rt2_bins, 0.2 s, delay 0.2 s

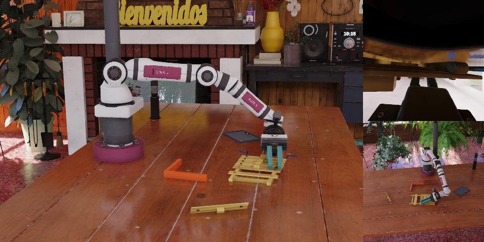R 529 -103 26, 5 -94 -34, 100 6 1, 16. Camera 556 -1611 514, -20 95 -23, 98 20 -1

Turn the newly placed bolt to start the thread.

0 129 127 133 135 131 132 204
